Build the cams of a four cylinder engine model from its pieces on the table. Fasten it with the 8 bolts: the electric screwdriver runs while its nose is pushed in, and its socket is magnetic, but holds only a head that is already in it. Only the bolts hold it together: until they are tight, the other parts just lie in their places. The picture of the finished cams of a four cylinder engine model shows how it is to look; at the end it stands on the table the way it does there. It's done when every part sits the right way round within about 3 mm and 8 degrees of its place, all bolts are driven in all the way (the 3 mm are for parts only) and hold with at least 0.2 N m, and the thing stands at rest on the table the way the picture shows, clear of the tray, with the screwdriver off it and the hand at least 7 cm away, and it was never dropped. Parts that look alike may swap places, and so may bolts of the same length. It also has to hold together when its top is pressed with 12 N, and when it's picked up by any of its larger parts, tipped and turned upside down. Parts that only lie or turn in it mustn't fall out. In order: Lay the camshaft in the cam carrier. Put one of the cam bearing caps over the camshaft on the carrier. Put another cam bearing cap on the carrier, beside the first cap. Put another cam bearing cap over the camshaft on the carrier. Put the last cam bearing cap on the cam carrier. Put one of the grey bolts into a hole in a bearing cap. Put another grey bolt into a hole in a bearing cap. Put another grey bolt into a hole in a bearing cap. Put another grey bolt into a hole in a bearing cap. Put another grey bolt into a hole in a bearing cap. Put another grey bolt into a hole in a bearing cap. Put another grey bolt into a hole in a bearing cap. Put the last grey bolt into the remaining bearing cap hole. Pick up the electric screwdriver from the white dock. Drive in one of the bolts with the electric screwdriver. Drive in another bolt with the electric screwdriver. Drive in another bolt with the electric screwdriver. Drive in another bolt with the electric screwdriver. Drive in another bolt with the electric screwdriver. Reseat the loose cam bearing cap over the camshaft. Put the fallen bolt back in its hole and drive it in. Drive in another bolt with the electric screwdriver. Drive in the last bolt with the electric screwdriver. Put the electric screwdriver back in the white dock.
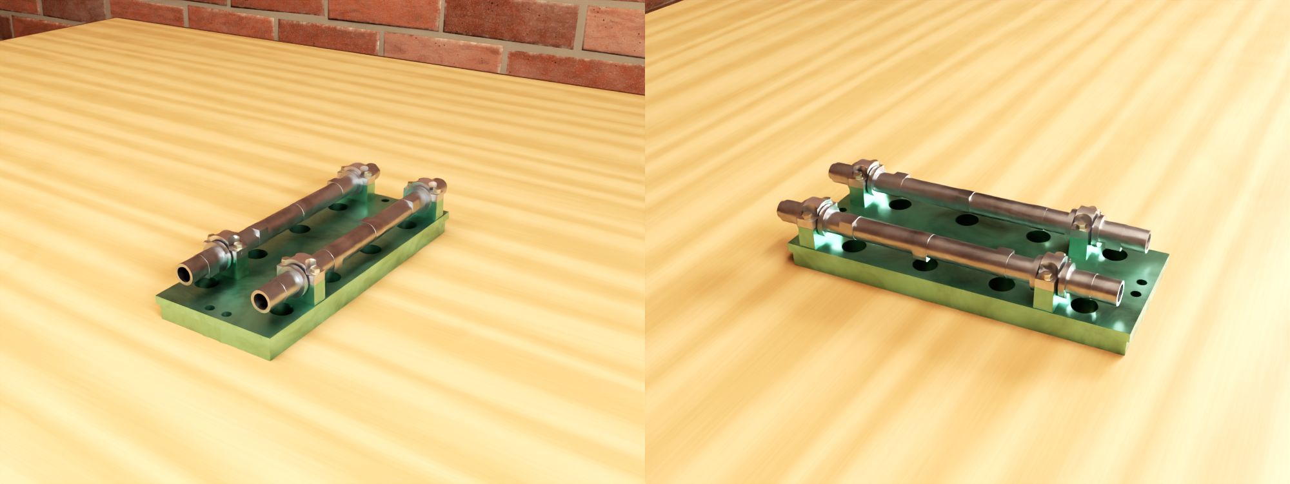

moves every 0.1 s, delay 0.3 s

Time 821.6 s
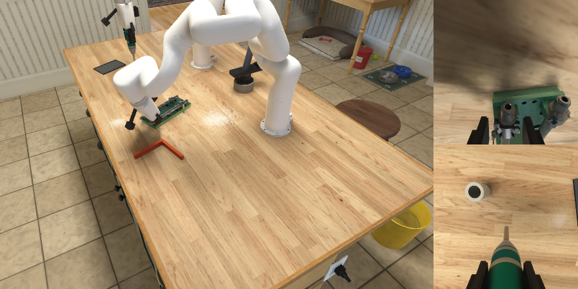C542 R406641586500600501444499583037e494559644 L441687496517588545421485559036e521577476

hold
hold
hold
hold
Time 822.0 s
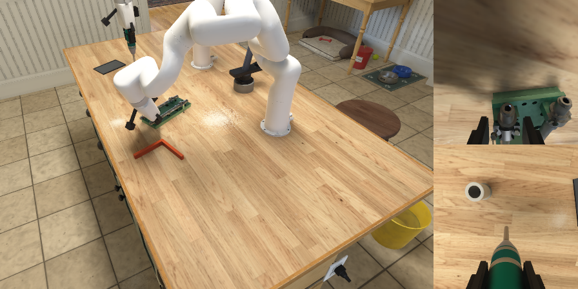C542 R406641586500600501444499583037e494559644 L441688496517588545421485559035e521577476

hold
hold
hold
hold
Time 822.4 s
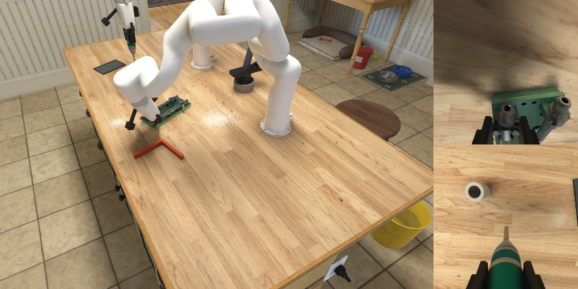C542 R406641586500600501444499583037e494559644 L441688496517588545421485559028e521577476

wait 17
L500499500
L500497500
L500494500
L500491500499500500500
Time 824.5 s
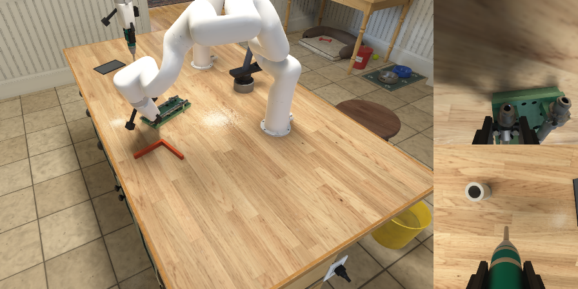C542 R406641586500600501444499583037e494559644 L441688496517588545421484559028e521577476

L500490500498500501500
L500489501496500502500
L500491501493500502500
L499492501490500503500
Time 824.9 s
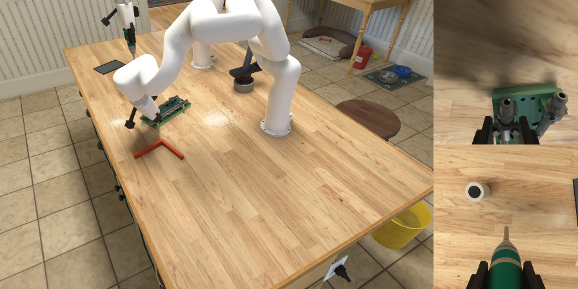C542 R406641586500600501444499583037e494559644 L441686496517588544421485559028e522576476

L500495501488500504500
L500496502486500506500
L501498502485500507500
L500498502484500507500
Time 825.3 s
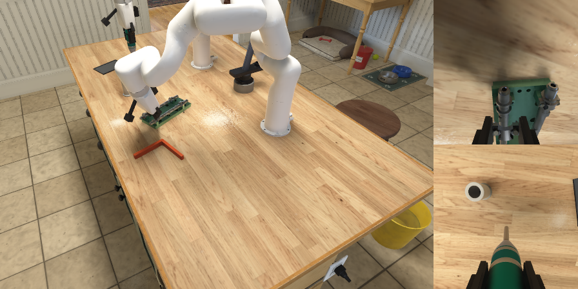C542 R406641586500600501444499583037e494559644 L441682496513593536421488561028e525572480

L500499501485500506500
L500500501486500506500
L501503500488499505500
L500506501491499504500
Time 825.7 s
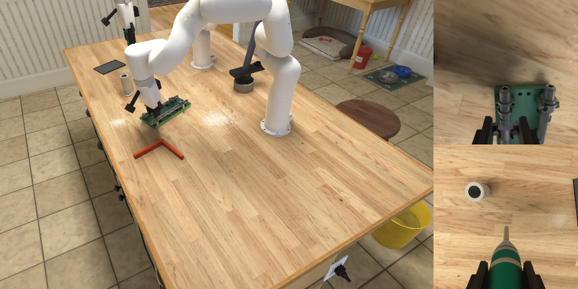C542 R406641586500600501444499583037e494559644 L441681497505598518422493562028e531567487

L500509502493500503500
L500510501
L501509501498500501500
L501506499
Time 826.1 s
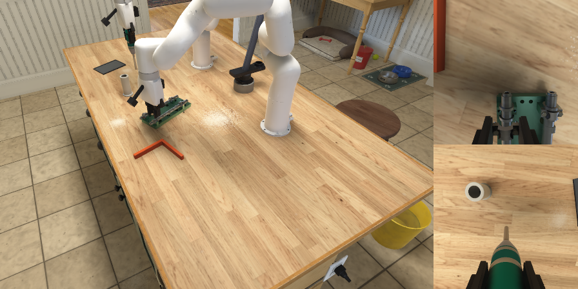C542 R406641586500600501444499583037e494559644 L441682497497600498422499562028e533566491

L500504500
hold
hold
hold
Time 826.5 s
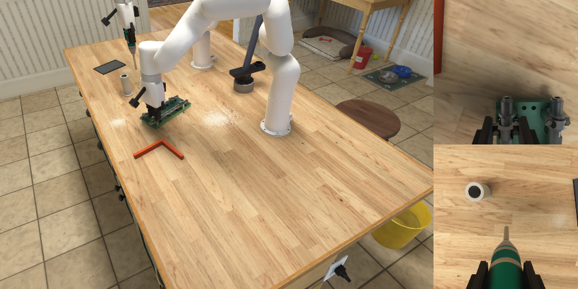C542 R406641586500600501444499583037e494559644 L441685497495600493422500562028e532567492

hold
hold
hold
hold
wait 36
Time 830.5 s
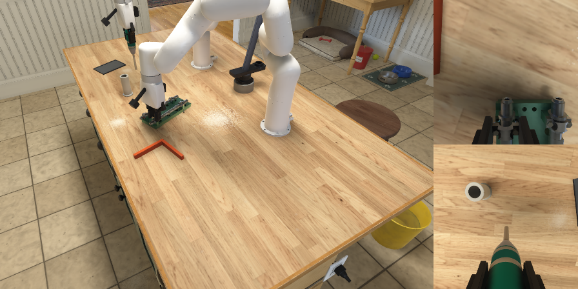C542 R406641586500600501444499583037e494559644 L441686497495600493422500562028e531567492

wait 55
L500500501500501500500
L499500501499501501500
L499500501499501501500
L500501500499501501500
L500502499
L500503500
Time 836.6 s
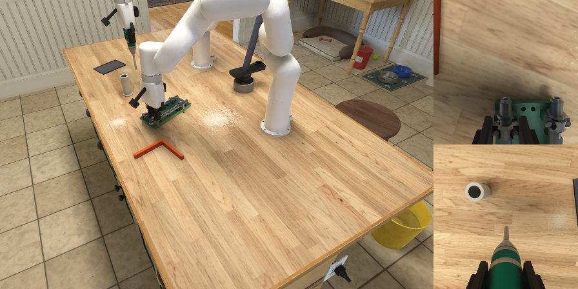C542 R406641586500600501444499583037e494559644 L441686498494600493423500563028e531567492

L499504500
L499504500
L500504500
L500504500
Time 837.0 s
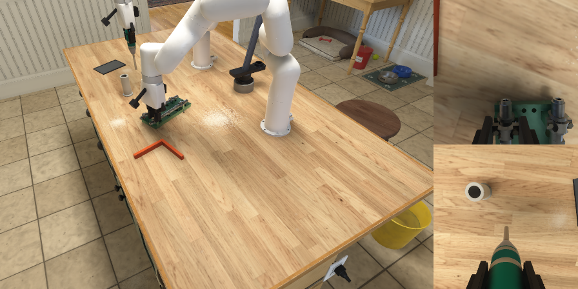C542 R406641586500600501444499583037e494559644 L441687498493599492423500564028e531567492

hold
L500502501
L500500500
hold
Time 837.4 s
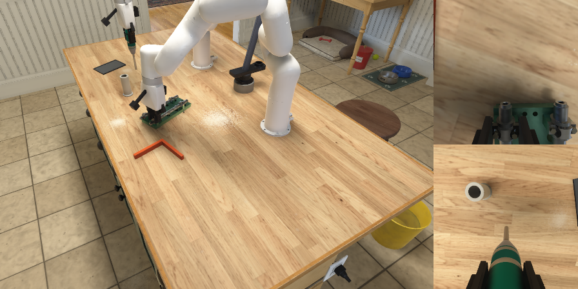C542 R406641586500600501444499583037e494559644 L441689498493599492423500564028e530568492

hold
hold
hold
hold
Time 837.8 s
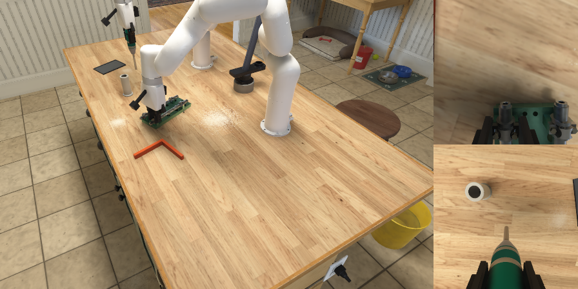C542 R406641586500600501444499583037e494559644 L441689498493599492423500564028e530568492

hold
hold
hold
hold
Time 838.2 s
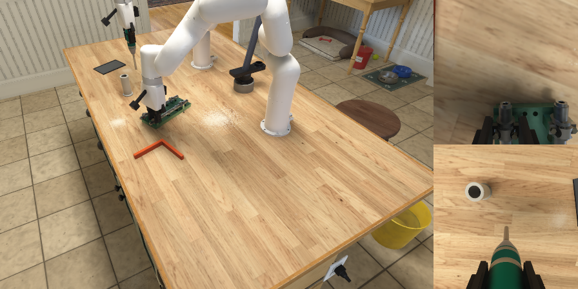C542 R406641586500600501444499583037e494559644 L441689498493599492423500564028e530568492

hold
hold
hold
hold
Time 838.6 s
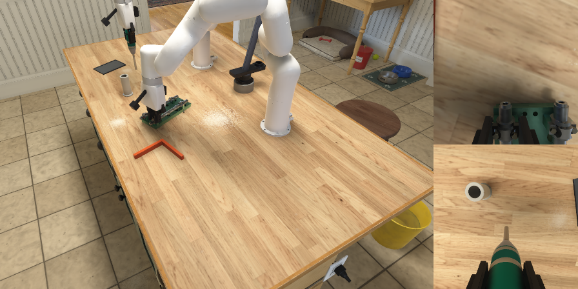C542 R406641586500600501444499583037e494559644 L441689498493599492423500564028e530568492

hold
hold
hold
hold
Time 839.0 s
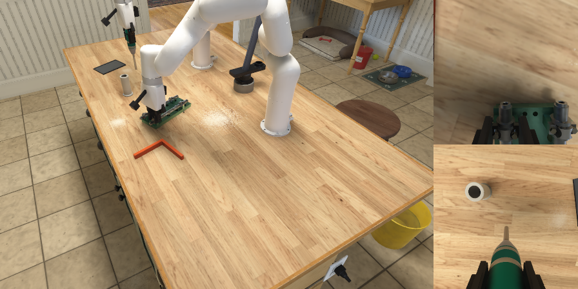C542 R406641586500600501444499583037e494559644 L441688498493599492423500564028e530568492

hold
hold
hold
hold
